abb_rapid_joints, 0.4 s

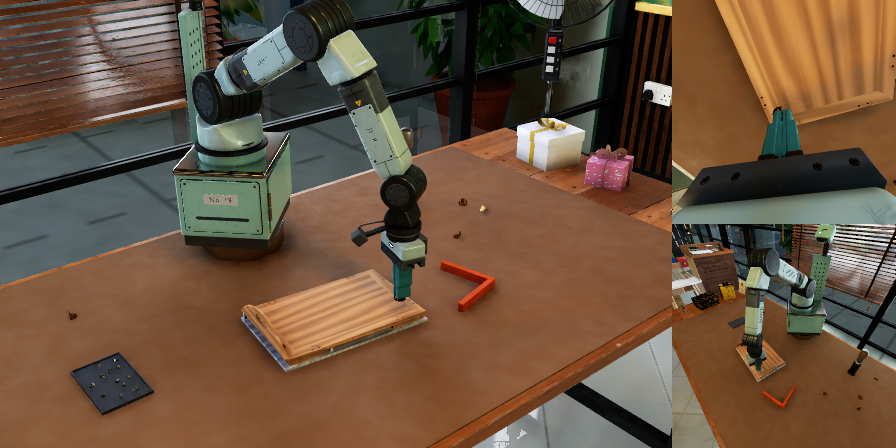R joints 41 53 12 104 -22 25 -45, 402 -285 67, 0 0 -100, -52 85 0, 0. Camera 485 -1601 875, -14 88 -45, 99 15 -2
MoveAbsJ [41.3,53.2,11.7,104.1,-22.3,24.9,-45.3], vmax, fine, tool0;
g_MoveTo 0.4;

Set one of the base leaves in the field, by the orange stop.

MoveAbsJ [38.0,53.2,8.1,102.4,-15.1,25.3,-32.9], vmax, fine, tool0;
g_MoveTo 0.2;
